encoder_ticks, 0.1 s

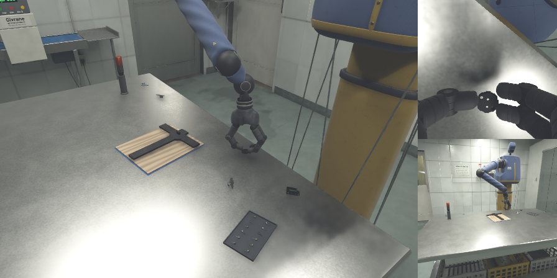R joints 66 46 -122 121 -39 -35 27, 426 -172 32, 3 19 -98, -51 85 15, 22, tips 0 -23 158, 15 20 159, -15 22 160. Torso joints 935. Base. Camera 1065 495 669, -48 -69 -54, -82 57 0
2799,2576,661,3421,1604,1650,2361,22,0,-23,158,15,20,159,-15,22,160,935,0,0,2048

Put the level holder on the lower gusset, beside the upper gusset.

2752,2658,698,3426,1725,1715,2398,20,0,-22,158,15,21,159,-15,20,159,935,0,0,2048
